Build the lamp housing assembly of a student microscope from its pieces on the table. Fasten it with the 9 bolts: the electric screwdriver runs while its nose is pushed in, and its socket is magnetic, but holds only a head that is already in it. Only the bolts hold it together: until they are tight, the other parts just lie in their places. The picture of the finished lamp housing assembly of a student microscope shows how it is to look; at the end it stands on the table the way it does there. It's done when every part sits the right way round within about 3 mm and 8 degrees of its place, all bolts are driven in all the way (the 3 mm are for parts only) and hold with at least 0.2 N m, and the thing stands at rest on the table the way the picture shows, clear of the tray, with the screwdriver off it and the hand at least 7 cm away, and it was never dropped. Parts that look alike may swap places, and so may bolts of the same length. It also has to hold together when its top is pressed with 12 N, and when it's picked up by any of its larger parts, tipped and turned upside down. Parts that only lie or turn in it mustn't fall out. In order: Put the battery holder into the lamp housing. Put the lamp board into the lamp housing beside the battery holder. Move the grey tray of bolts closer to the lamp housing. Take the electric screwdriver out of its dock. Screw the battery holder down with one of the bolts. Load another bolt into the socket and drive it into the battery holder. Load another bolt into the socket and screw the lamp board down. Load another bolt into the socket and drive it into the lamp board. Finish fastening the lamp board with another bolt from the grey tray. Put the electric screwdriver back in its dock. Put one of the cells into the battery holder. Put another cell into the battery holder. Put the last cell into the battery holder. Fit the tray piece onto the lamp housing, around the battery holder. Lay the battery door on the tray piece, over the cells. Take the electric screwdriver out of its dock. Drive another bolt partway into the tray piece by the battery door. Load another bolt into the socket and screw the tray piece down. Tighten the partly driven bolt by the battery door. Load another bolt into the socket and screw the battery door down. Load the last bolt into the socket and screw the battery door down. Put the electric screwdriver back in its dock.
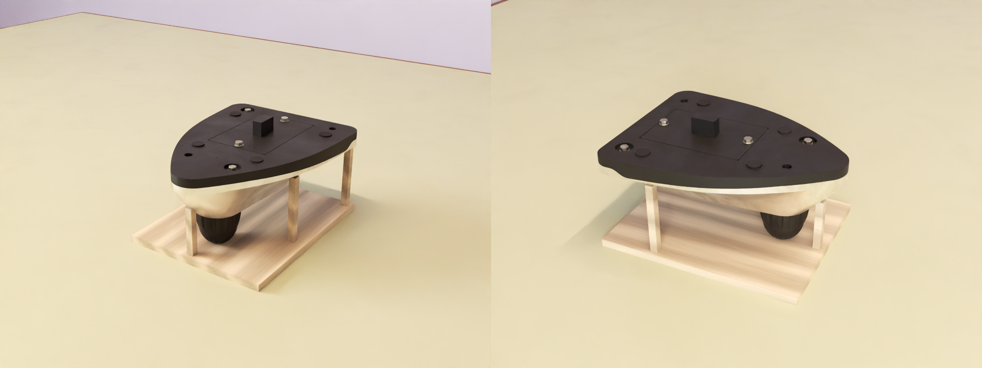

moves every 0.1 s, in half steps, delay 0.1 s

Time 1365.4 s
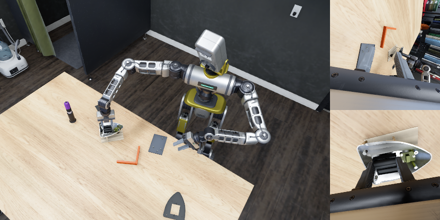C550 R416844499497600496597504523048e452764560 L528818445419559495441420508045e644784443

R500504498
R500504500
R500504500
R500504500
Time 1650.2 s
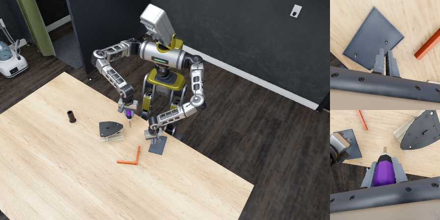C550 R456806491501600499402501518032e410740546 L494854474500600500403500476006e558770491

hold
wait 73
L500504498500498500500
L502510494500494500505
L504518490500486500500
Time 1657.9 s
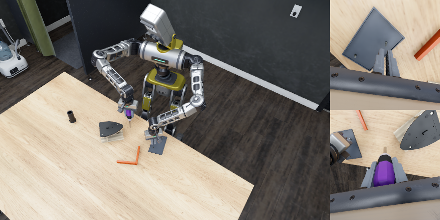C550 R456806491501600499402501518032e410740546 L494855474500600500403500474006e558770492

L505526484500478500500
L505532484500478500500e490512502
L505530486500480500500
L504520490498486500500
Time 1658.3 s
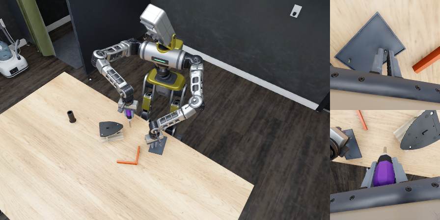C550 R456806491501600499402501518032e410740546 L495861471500600500408500460011e556773492

L502512496
L500506500
L500504500
hold
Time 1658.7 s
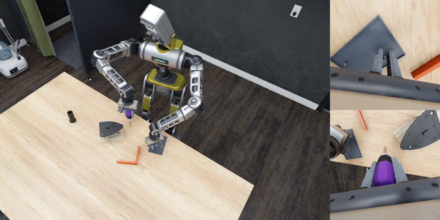C550 R456806491501600499402501518032e410740547 L496863470500600500410500456011e556775492

hold
L500500500500500500497
hold
L500500500500500500497
hold
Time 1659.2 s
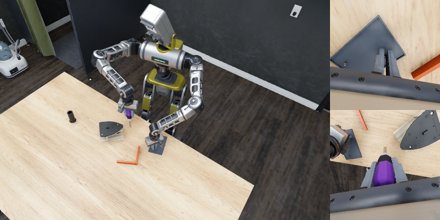C550 R456806491501600499402501518032e410740547 L496864470500600500410500456007e556775492

hold
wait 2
L500500500500500500508
hold
hold
